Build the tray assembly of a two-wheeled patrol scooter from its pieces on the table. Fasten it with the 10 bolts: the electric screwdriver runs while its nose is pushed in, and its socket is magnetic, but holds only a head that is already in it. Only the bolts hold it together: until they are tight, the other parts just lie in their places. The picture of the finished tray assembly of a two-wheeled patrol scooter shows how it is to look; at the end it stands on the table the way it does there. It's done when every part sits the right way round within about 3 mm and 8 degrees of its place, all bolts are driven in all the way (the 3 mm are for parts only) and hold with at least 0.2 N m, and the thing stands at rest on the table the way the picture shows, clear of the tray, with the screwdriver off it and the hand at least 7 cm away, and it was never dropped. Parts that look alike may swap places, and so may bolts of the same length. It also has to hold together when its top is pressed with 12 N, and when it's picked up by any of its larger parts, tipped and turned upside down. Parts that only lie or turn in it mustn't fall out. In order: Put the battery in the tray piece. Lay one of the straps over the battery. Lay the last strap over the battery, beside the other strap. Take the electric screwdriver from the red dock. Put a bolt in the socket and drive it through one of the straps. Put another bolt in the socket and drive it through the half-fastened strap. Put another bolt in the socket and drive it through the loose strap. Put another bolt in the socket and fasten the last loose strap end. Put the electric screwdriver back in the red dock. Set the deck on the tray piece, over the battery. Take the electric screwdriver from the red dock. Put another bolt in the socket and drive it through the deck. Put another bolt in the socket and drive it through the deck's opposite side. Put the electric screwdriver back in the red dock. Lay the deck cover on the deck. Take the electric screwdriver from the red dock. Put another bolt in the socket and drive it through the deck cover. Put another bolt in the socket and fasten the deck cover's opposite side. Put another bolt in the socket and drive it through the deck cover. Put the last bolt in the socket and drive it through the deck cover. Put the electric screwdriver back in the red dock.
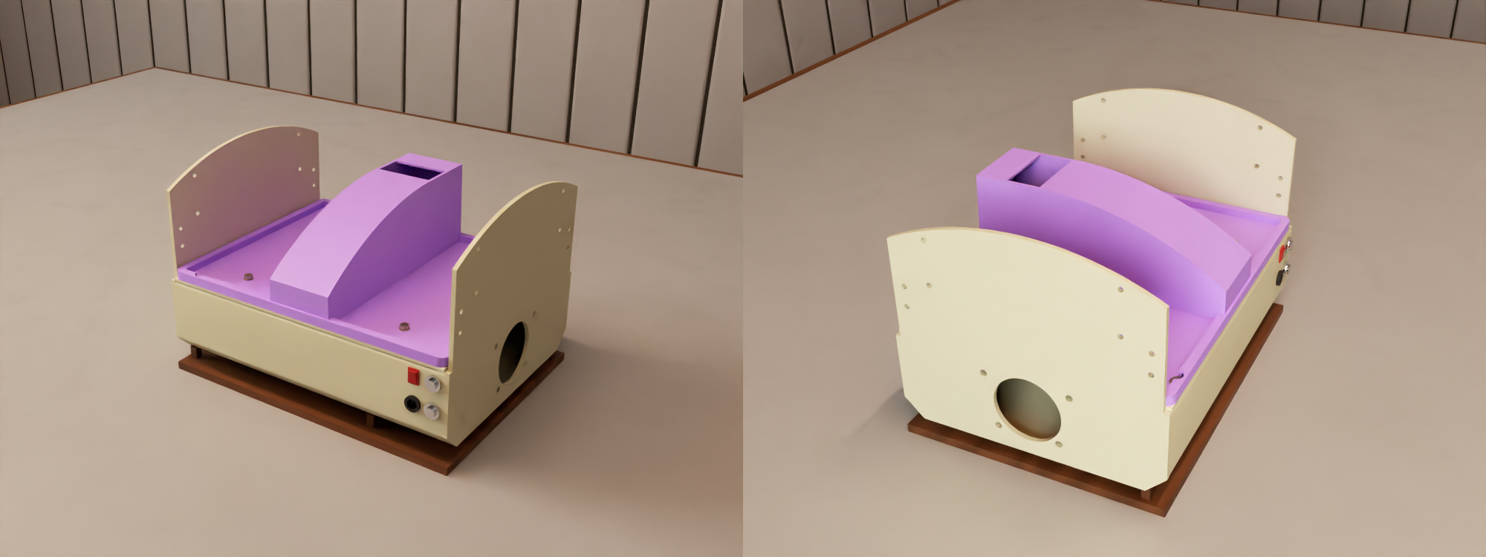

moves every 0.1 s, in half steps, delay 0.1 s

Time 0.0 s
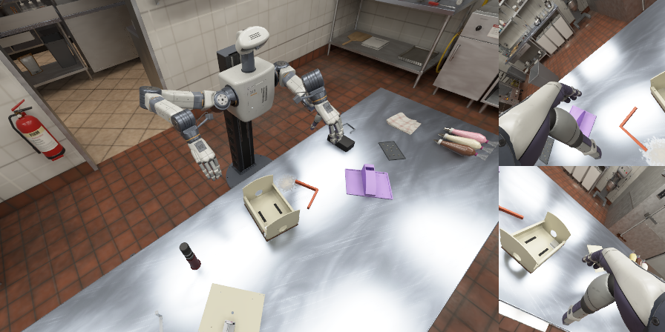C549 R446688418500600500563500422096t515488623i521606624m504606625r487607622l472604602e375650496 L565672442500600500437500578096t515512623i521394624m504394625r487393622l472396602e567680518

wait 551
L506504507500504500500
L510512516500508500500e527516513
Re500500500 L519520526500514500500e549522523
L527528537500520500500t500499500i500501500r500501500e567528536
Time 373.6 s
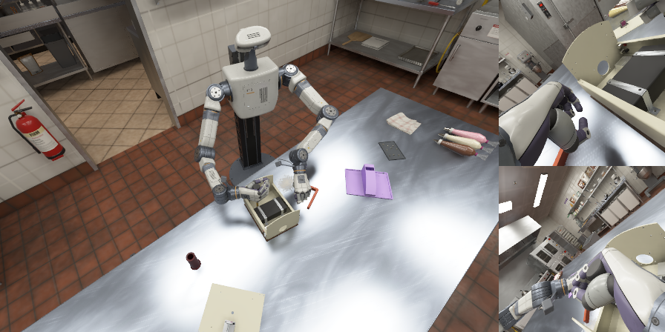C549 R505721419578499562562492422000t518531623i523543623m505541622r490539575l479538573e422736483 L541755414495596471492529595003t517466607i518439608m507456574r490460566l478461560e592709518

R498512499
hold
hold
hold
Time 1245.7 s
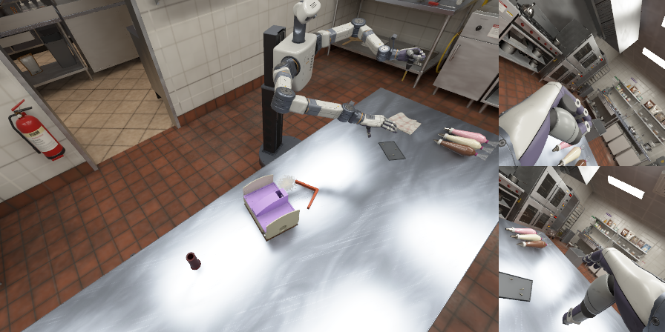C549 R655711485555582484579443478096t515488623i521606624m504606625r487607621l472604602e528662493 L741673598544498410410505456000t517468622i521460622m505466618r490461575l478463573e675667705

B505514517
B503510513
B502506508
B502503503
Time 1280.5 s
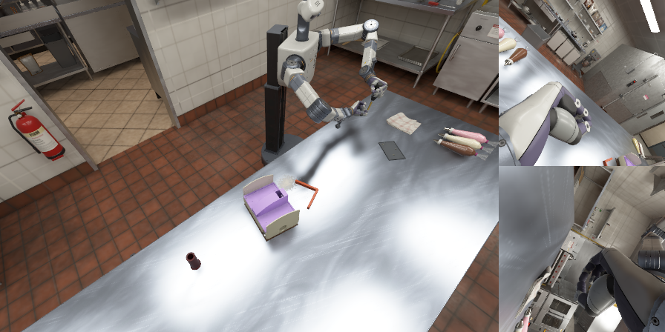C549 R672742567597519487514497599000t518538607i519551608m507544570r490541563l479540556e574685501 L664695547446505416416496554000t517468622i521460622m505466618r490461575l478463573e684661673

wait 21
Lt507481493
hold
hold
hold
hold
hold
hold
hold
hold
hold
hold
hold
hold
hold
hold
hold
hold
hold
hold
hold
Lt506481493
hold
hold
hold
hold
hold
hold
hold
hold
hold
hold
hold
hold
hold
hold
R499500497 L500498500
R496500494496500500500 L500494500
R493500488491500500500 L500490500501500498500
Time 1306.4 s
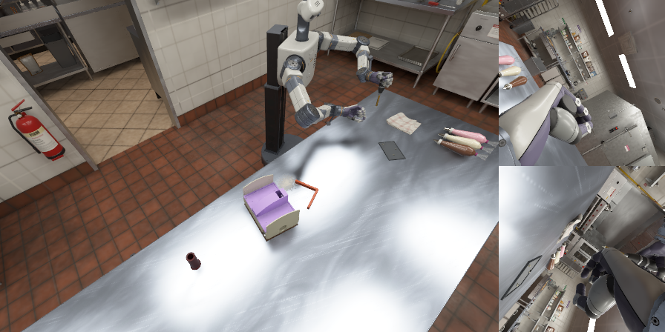C549 R656735538566511426574508567004t518534606i518561608m507543574r490540566l479539560e561691498 L680683562472469409404506527000t518470623i521459622m505460622r490461575l478463573e683691690

R512464488540542519500e548478507 L556484531510486498500i500501500
R513464486542534524500 L556486531512484499500t501498499
R512464484546526528500 L554486530511484501500i499502499
R510466483550520530500 L553486529511484501500t501499500i499503499
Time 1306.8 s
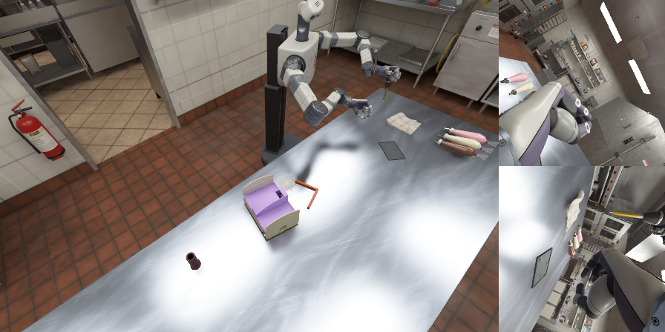C549 R658728535537541417591504542004t518534606i518561608m507543574r490540566l479539560e570687500 L693680568482476405402506517000t516469623i522457623m505459622r490461575l478463573e683683697

R509464480553510529500 L555484533512484499500
R509464480555500528500 L555486533512484499500
R508466479554492526500 L555488533511484501500
R507468481555486524500 L554488530511486501500t501498499
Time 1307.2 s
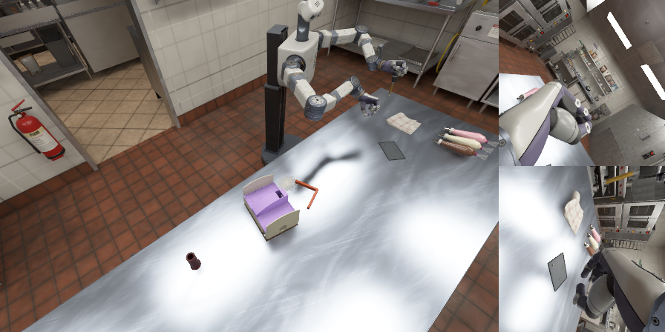C549 R659723531517576437592510537004t518534606i518561608m507543574r490540566l479539560e567678498 L706677575494483402400505506000t516470623i522458623m505459622r490461575l478463573e682678703

R505470480555478519500 L553486529512486499500
R506470478554472512500 L554486530513484500500
R505472476552470507500 L552484526511484501500t502498500i499503499
R504476478548470505500 L547486522511486501500e496462505
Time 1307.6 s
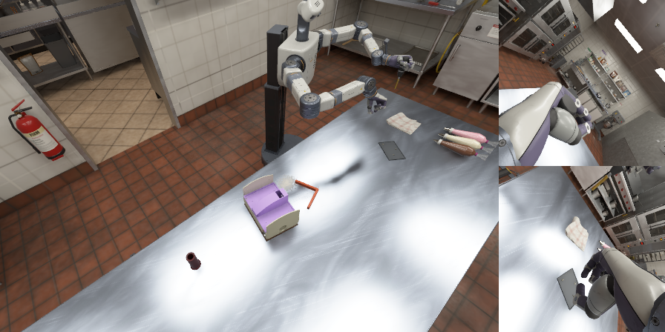C549 R661716528512596474584504554004t518534606i518561608m507543574r490540566l479539560e560675496 L718675582505491401400505495000t516470623i522458623m505459622r490461575l478463573e681672707

R504480482541472502500e506516501 L542488520509488500500e496454503
R501484487531476499500 L534490518507490499500e496456500
R502488492521484499500 L521492512504494500500
R499496497513490500500 L512496508504496502500e498480499
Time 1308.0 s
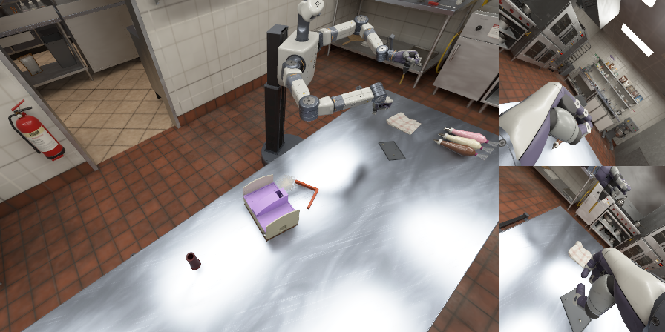C549 R662711525512599506571487569004t518534606i518561608m507543574r490540566l479539560e560678497 L728673586514496401401506486000t517470623i522459622m505459622r490462575l478463573e680664708

R498496499
R498500499
R498500499500500500500
R500500500
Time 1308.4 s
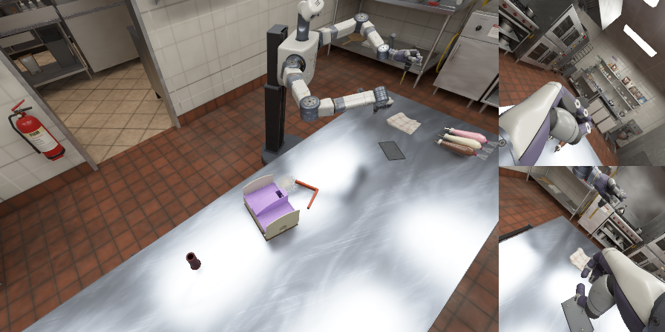C549 R662711525512598513568482571004t518534606i518561608m507543574r490540566l479539560e561679497 L730673587515497401401505485000t517470623i522459622m505459622r490462575l478463573e680662708

hold
hold
R500494500 L500494500
R500482500e500484500 L500482500e498480499
R497468501e498468499 L499468502e498462499
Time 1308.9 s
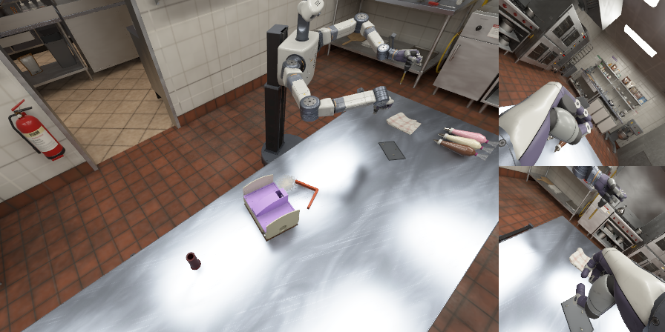C549 R662710525512598513568482571004t518534606i518561608m507543574r490540566l479539560e561679497 L730672587515497401401505485000t517470623i522459622m505459622r490462575l478463573e680662708

R497456501e498456499 L497454501503500499500e500450500
R497446501e500446500 L497444501t502497499e500444500
R500440500e500438500 L498438499e500436500
R500436500e500434500 L500436500i499503498e503432499
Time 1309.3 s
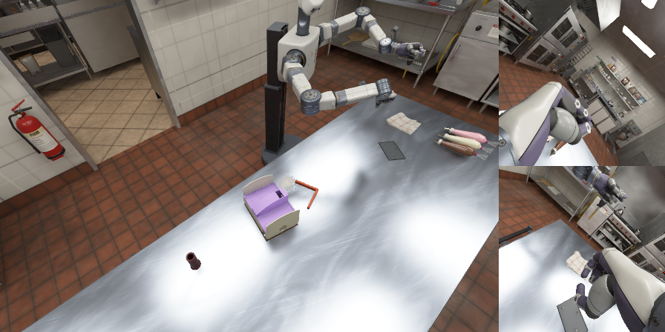C549 R662699525512598513568482571004t518534606i518561608m507543574r490540566l479539560e561670497 L730661587515498401401506484000t517470623i522459622m505459622r490462575l478463573e680652708

R498438499e499436502 L500436500t502498500e503432499
R498438499e499438502 L500438500e504434500
R500446500e499446502 L498446499e506442501
R500458500e501458503 L499456502e506454501
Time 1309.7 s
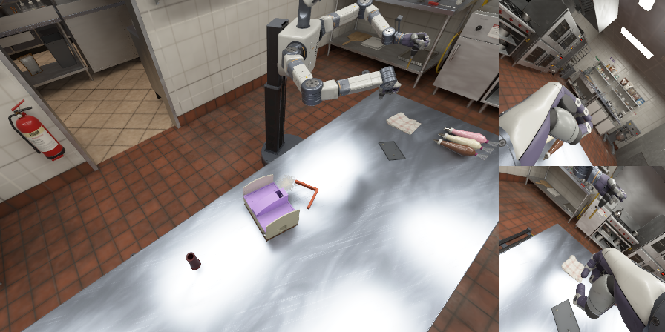C549 R662684525512598513568482571004t518534606i518561608m507543574r490540566l479539560e561653497 L730647587515498401401506485000t518470623i522459622m505459622r490462575l478463573e679636708

R500470500 L499468502e507466503
R500484500 L500482500
hold
hold
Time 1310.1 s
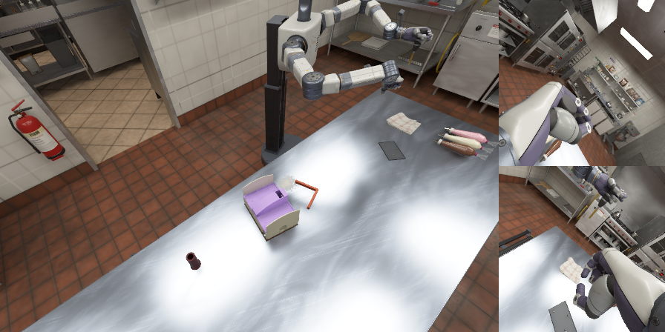C549 R662681525512598513568482571004t518534606i518561608m507543574r490540566l479539560e561648497 L730642588515498401401506484000t518470623i522459622m505459622r490462575l478463573e679631708

hold
hold
hold
hold
B499499500
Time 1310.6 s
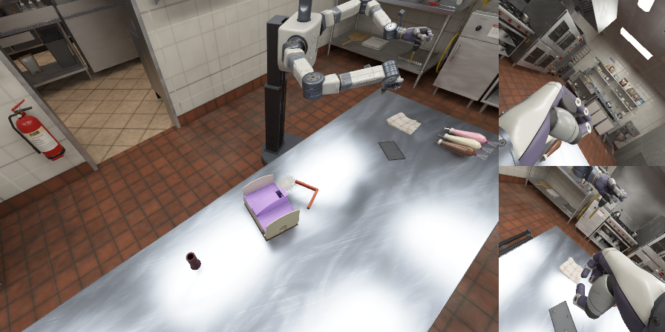C549 R662681525512598513568482571004t518534606i518561608m507543574r490540566l479539560e561648497 L730642587515498401401506485000t518470623i522459622m505459622r490462575l478463573e679632708

B498496499
B497491497
L496498498 B494485495
B491479493
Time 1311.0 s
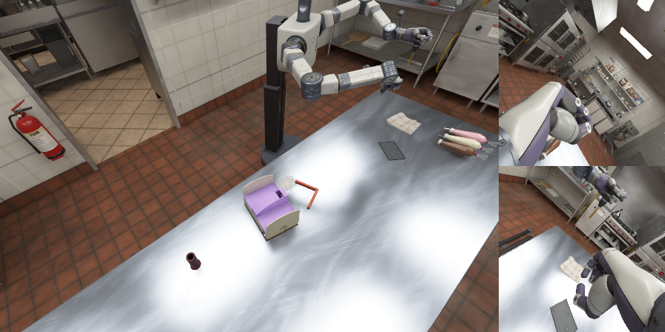C549 R659681523512598513568483571004t518534606i518561608m507543574r490540566l479539560e559648495 L728643585515498401401505485000t518470623i522459622m505459622r490462575l478463573e678632706

B489474491
B487469489
B486463488
L499498497502500501500 B485458487
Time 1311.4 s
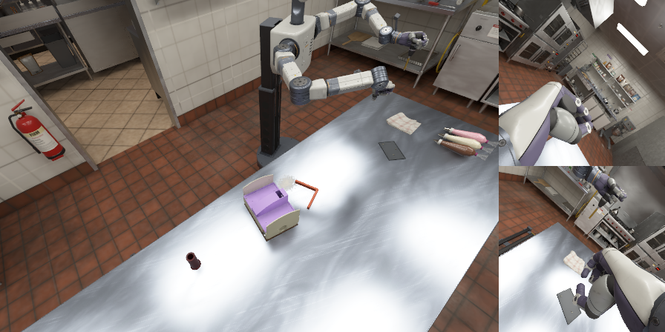C549 R645680512513598512570482569004t518534606i518561608m507543574r490540566l479539560e546648488 L715642572512498401401506488000t518470623i522459622m505459622r490462575l478463573e670632696

B483454485
B482451483
L494496499 B481447482
B481442481
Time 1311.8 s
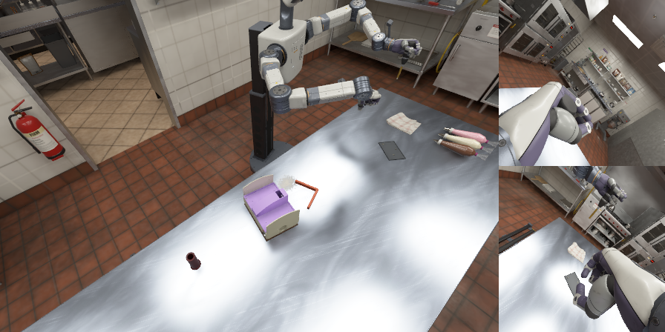C549 R622681493513598512574482565004t518534606i518561608m507543574r490540566l479539560e523648475 L695643549507498400400505493000t518470623i522459622m505459622r490462575l478463573e657632676

B481439481
B481436480
B482433479
B482431478
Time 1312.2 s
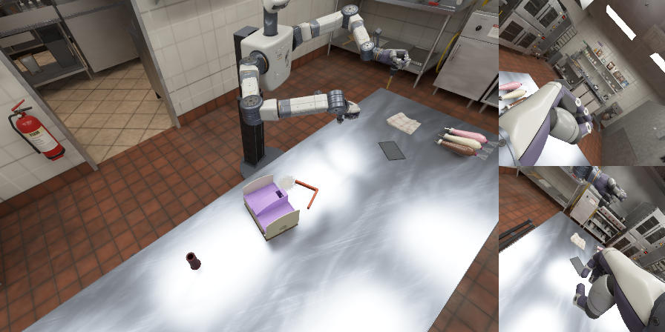C549 R593681470514598511577482561004t518534606i518561608m507543574r490540566l479539560e493648458 L669643521501498400400505499000t518470623i522459622m505459622r490462575l478463573e638632651

B482430478
B483430478
Lt502497499 B485430478
B487430478
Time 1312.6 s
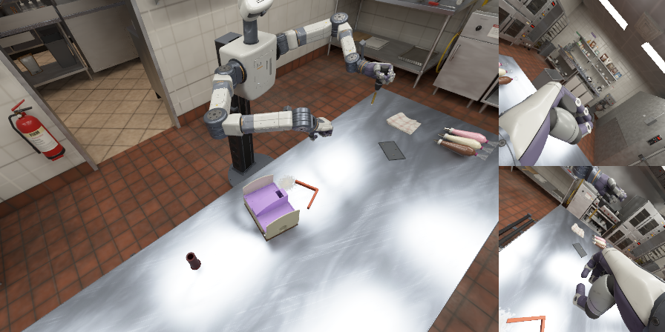C549 R558680444515598510581482555004t518534606i518561608m507543574r490540566l479539560e459648440 L638642491494498400400505506000t518470623i522459622m505459622r490462575l478463573e617632623

Li498504498 B488430478
B489431478
Lt498497499i500500501 B490433479
B492436480
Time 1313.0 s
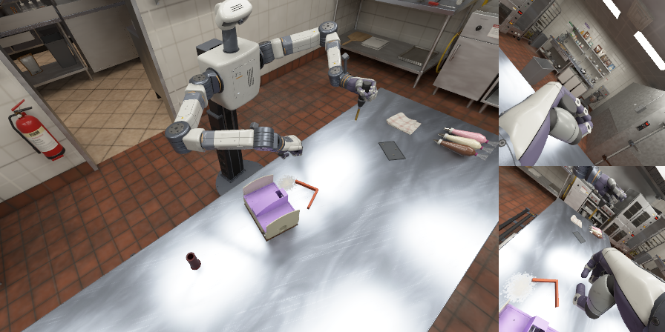C549 R525681419515598509585482550004t518534606i518561608m507543574r490540566l479539560e425648422 L608643460487498401401505512000t518470623i521459622m505459622r490462575l478463573e595632594

L502498505 B494438481
Lt500498500i500502500 B495442482
B495446483
Lt501499500i499503499 B496449485
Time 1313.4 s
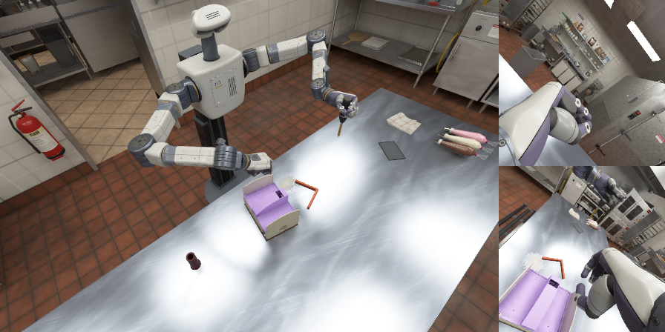C549 R497681399516598508588482545004t518534606i518561608m507543574r490540566l479539560e396648407 L581643435482498402402505518000t516469623i522457623m505459622r490462575l478463573e576632568

B498454486
B499459487
B499465489
Lt501498499 B499470491
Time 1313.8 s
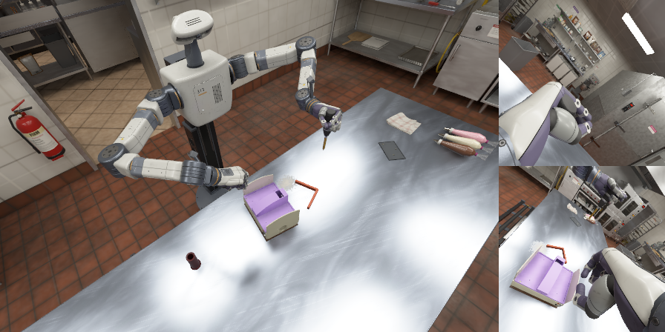C549 R475681384516598508589482541004t518534606i518561608m507543574r490540566l479539560e373648396 L561642417478498403403505522000t516470623i522458623m505459622r490462575l478463573e561632549

B500476492
B500482494
B500487496
Lt502498500i499503499 B500493498
